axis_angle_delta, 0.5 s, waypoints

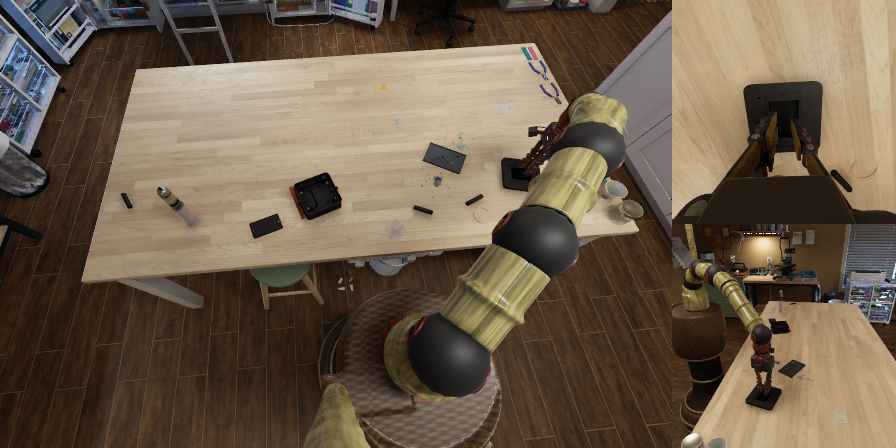R 609 -566 64, -1 0 -100, -97 26 1, 22. Base. Camera 40 178 966, 41 -3 -91, -9 -100 0

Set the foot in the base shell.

position: 0.0 0.2 -3.3; rotation: -0.75 -0.66 0.00 0.5
